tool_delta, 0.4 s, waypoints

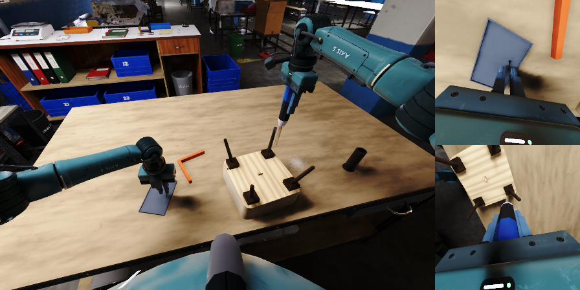R 223 302 501, -1 100 0, -20 0 98, 31. L -198 575 372, 0 100 0, 100 0 9, 11. Base. Head 2 43. Camera 613, 0 68 73, 100 0 0

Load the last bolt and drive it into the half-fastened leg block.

R500500499500500500469 L499500500500500500500 B500500500 E501500
